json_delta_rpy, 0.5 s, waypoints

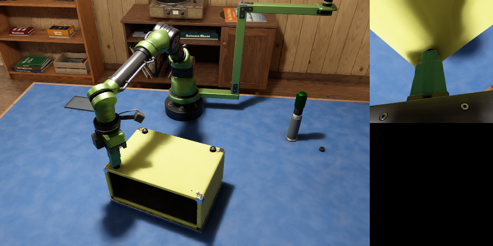R 514 -130 171, 0 0 -100, 73 69 0, 0. Camera 1140 166 814, -78 -11 -61, -13 99 -1

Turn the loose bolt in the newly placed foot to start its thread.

{"arm": {"position": {"x": 0.4, "y": -1.0, "z": -2.0}, "rotation": {"roll": -0.1, "pitch": 0.3, "yaw": -59.2}}}
